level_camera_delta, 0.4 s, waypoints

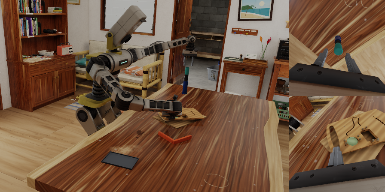R 185 618 1506, -9 58 81, 99 0 12, 0. L 393 415 2158, 1 100 0, -98 1 -19, 56. Base. Camera 669, 2 31 95, 100 -6 0

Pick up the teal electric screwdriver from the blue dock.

R500504502 L496527500 B500500500
